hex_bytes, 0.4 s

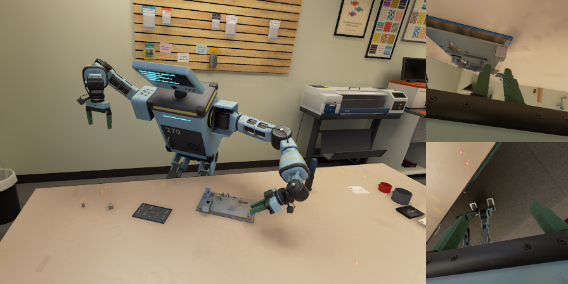R -547 440 1205, 0 100 0, -94 0 34, 110. L 226 665 888, -75 63 18, -24 0 -97, 23. Base. Camera 731, 3 38 92, 100 -7 0

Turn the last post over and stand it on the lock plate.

800800800800800800000800800800800800800CAC8896F884E
